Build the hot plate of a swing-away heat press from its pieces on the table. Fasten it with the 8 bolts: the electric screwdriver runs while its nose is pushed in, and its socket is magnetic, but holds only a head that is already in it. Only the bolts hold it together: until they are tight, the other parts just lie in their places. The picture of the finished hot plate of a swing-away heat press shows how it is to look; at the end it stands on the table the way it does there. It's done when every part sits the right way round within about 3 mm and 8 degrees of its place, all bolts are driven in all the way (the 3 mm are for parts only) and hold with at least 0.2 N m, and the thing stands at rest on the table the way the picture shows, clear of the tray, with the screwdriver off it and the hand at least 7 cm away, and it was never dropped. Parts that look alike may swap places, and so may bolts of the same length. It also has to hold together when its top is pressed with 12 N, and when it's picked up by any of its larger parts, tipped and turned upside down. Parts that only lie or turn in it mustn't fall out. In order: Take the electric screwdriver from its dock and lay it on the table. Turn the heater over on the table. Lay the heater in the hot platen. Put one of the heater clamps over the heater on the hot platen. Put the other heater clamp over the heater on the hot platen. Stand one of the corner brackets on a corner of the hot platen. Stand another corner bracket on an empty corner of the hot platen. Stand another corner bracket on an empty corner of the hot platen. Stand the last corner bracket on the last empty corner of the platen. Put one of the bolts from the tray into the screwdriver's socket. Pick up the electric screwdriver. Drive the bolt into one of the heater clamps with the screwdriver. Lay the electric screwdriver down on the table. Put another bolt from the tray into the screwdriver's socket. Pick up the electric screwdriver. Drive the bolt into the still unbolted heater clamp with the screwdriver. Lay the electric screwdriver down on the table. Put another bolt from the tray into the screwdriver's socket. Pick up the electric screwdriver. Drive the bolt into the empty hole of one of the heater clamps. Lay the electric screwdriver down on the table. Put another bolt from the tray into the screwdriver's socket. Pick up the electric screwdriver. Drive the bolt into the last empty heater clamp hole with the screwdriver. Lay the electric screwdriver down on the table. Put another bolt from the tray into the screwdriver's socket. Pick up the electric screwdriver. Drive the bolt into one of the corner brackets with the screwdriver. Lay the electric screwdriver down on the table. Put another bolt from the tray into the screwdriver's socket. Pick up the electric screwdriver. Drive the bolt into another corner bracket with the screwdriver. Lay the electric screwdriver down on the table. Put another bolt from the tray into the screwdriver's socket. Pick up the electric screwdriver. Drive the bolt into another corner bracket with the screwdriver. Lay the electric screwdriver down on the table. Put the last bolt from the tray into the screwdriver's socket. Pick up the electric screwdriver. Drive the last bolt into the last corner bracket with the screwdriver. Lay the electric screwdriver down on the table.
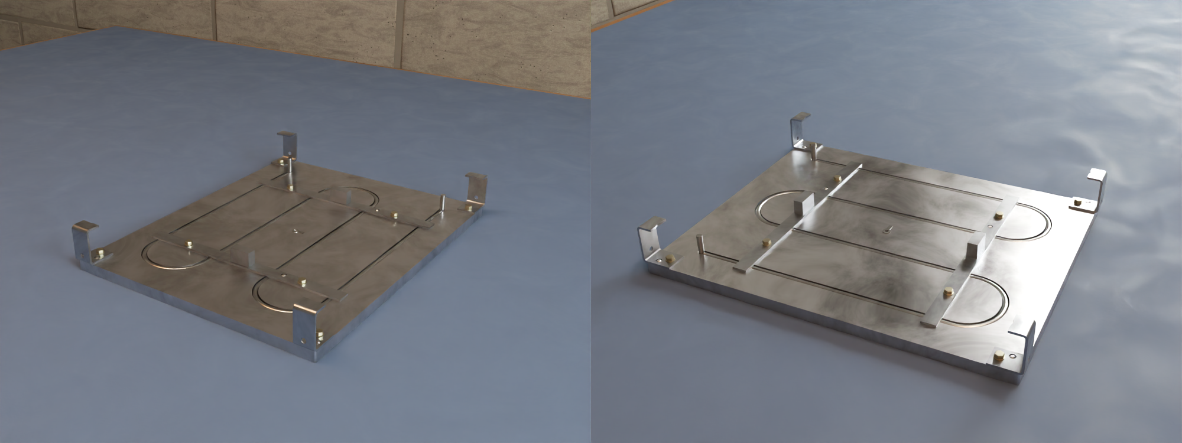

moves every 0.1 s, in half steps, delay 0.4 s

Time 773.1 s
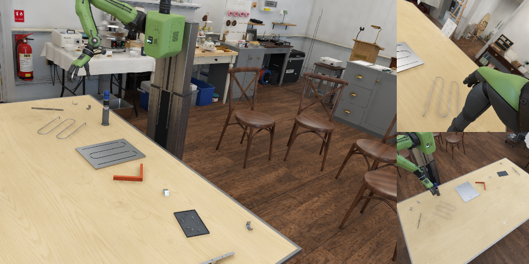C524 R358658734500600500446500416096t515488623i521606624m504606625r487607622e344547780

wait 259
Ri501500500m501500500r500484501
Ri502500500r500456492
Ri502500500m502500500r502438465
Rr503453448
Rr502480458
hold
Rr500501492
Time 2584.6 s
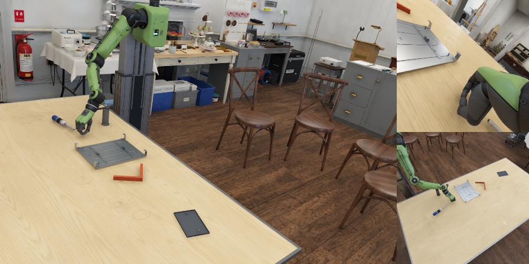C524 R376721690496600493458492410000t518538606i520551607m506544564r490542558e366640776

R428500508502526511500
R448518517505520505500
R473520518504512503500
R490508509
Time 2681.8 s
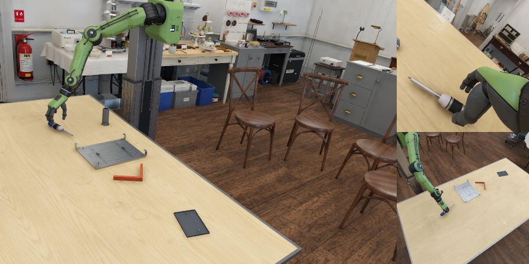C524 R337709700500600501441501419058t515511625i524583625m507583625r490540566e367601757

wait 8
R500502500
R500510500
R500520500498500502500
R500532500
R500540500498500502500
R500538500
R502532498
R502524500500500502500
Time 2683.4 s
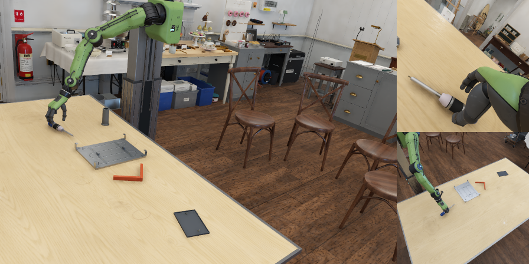C524 R337711700500600501441501419058t515511625i524583625m507583625r490540566e369603758

R500516500
R500508500
hold
R498498500500500500500
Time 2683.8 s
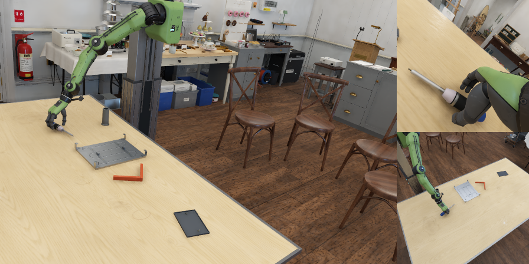C524 R337719700499600500441499419058t515511625i524583625m507583625r490540566e376614758

R498498500
hold
hold
Rt500504500i500495501m500496501
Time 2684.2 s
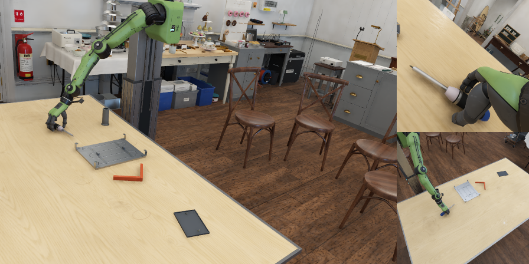C524 R337721700499600499441499419058t515511625i524583625m507583625r490540566e379617757

Ri500495501
Rt500504500i500495500m500495500
Rt500499500i500499500m500499500
Rt500507499i500496499m500496499r500500499
Rt501518497i499491498m500491498r500500497
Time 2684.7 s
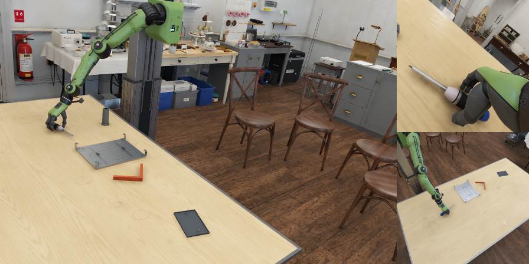C524 R337721700499600499441499419056t515511625i524582625m507582625r490540566e379617757

Rt502529493i499485497m499486496
Rt500496501i500503501m500502501r500500502
Rt499488502r500500503
R500500500t499487502i501507501m500507502
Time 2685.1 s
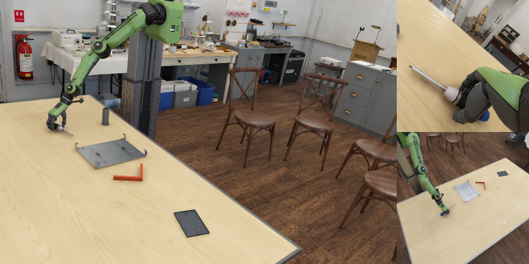C524 R337721700499600499441499419044t515517624i524576625m506577625r490540565e379617757

Rt500495500i500502500m500502500
hold
Rt500507500i500495500m500495500
Rt500506500i500494500m500495500
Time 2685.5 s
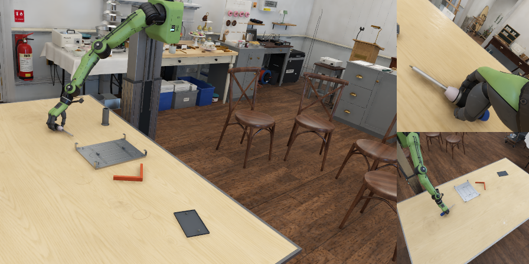C524 R337721700499600499441499419042t515519624i523576626m506576625r490540566e379617757

Rt500505500i500494500m500495500
Ri500498500m500499500
Rt501512498i499494499m500495499r500500498
Rt502522494i499489497m500490497r500500497
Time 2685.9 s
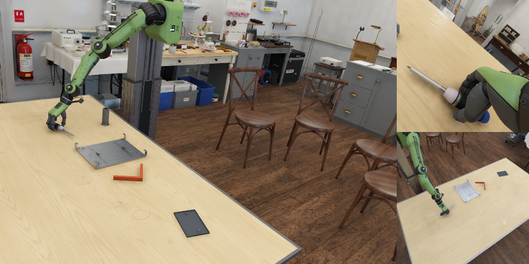C524 R337721700499600499441499419040t515519624i524574626m506574625r490540566e379617757

Rt502528491i499486496m500486495r500500497
Rt501517495i499490497m500492497r500500497
Rt500507498i499496499m499496499r500500497
Rt501509498i499495499r500500497
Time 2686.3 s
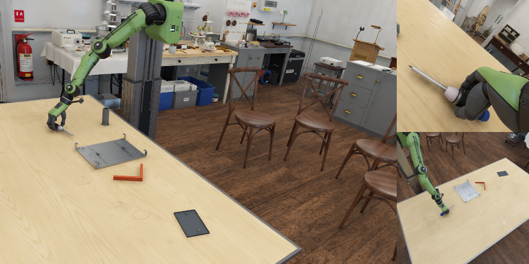C524 R337721700499600499441499419029t515526624i523569625m506570625r490540565e379617757

Rt502519494i499490497m499491497r500500497
Rt503526491i499487496m500488495r500501497
hold
Rt503527491i498486496m500487496r500501498
